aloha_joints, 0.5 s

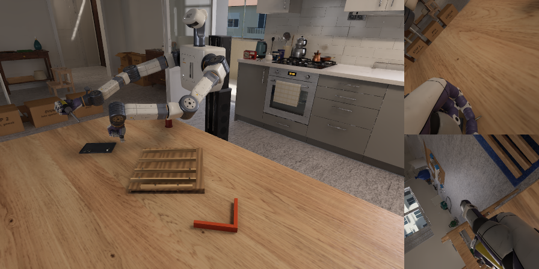R joints 73 17 -92 48 -15 -39 -99, 879 -185 167, 89 15 43, 46 -39 -80, 0, tips 68 93 80, 21 45 85, 5 41 82, -11 40 79, -29 45 76. L joints 59 22 -39 51 81 -91 -82, 640 183 16, 0 0 -100, 11 99 0, 0, tips 18 -40 106, 19 -53 107, 7 -45 63, -10 -43 56, -22 -41 51. Torso joints 604. Base. Camera 914 1274 564, -52 -74 -43, -82 57 1
[1.021, 0.383, -0.683, 0.885, 1.405, -1.594, -1.424, 0.00, 0.018, -0.040, 0.106, 0.019, -0.053, 0.107, 0.007, -0.045, 0.063, -0.010, -0.043, 0.056, -0.022, -0.041, 0.051, 1.282, 0.297, -1.608, 0.831, -0.258, -0.675, -1.730, 0.00, 0.068, 0.093, 0.080, 0.021, 0.045, 0.085, 0.005, 0.041, 0.082, -0.011, 0.040, 0.079, -0.029, 0.045, 0.076, 0.604, 0.000, 0.000, 0.000]

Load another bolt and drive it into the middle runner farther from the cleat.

[1.050, 0.336, -0.763, 0.827, 1.430, -1.820, -1.804, 0.00, 0.018, -0.045, 0.103, 0.020, -0.047, 0.104, 0.007, -0.045, 0.063, -0.010, -0.043, 0.056, -0.022, -0.041, 0.051, 1.285, 0.299, -1.607, 0.836, -0.244, -0.675, -1.740, 0.00, 0.065, 0.095, 0.081, 0.022, 0.043, 0.080, 0.005, 0.042, 0.076, -0.011, 0.040, 0.073, -0.029, 0.045, 0.074, 0.604, 0.000, 0.000, 0.000]
